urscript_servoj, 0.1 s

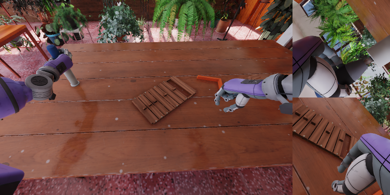R joints 72 61 -36 120 75 -70 0, 483 -197 133, 0 0 -100, 71 71 0, 9, tips 15 30 124, 15 64 125, 7 44 74, -10 40 66. L joints 47 83 -41 104 -39 -44 32, 568 534 176, 57 82 1, -82 57 2, 30, tips 16 -26 124, 21 -71 125, 4 -71 124, -12 -71 122. Torso joints 357. Base. Head 13 50. Camera 182 17 471, 63 14 -77, 22 -97 0
servoj([1.2503, 1.0710, -0.6203, 2.0871, 1.3016, -1.2236, 0.0008]) # right
rq_move(231) # right
set_thumb([0.015, 0.030, 0.124]) # right
set_index([0.015, 0.064, 0.125]) # right
set_middle([0.007, 0.044, 0.074]) # right
set_ring([-0.010, 0.040, 0.066]) # right
servoj([0.8158, 1.4413, -0.7079, 1.8228, -0.6735, -0.7718, 0.5556]) # left
rq_move(175) # left
set_thumb([0.016, -0.026, 0.124]) # left
set_index([0.021, -0.071, 0.125]) # left
set_middle([0.004, -0.071, 0.124]) # left
set_ring([-0.012, -0.071, 0.122]) # left
set_torso([0.357])
set_base([0.000, 0.000, 0.0000])
set_head([0.2252, 0.8740])

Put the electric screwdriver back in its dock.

servoj([1.2495, 1.0719, -0.6198, 2.0876, 1.3020, -1.2228, 0.0006]) # right
rq_move(232) # right
set_index([0.015, 0.063, 0.125]) # right
set_ring([-0.010, 0.041, 0.066]) # right
servoj([0.8140, 1.4383, -0.7079, 1.8204, -0.6792, -0.7729, 0.5587]) # left
rq_move(215) # left
set_thumb([0.015, -0.052, 0.115]) # left
set_index([0.020, -0.055, 0.121]) # left
set_middle([0.005, -0.063, 0.122]) # left
set_ring([-0.012, -0.068, 0.121]) # left
set_base([0.000, 0.000, -0.0001])
set_head([0.2226, 0.8740])
